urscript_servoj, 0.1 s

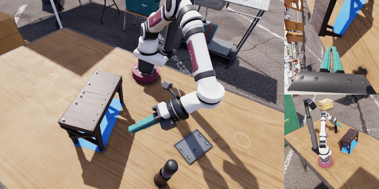R joints -44 45 76 -78 91 -5, 458 190 201, 44 -62 -65, -49 44 -75, 6. Camera 645 293 619, -59 -28 -76, -49 87 7
servoj([-0.7719, 0.7909, 1.3307, -1.3563, 1.5837, -0.0908])
rq_move(236)

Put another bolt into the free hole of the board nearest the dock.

servoj([-0.7443, 0.7868, 1.3563, -1.4596, 1.6210, -0.3476])
rq_move(243)
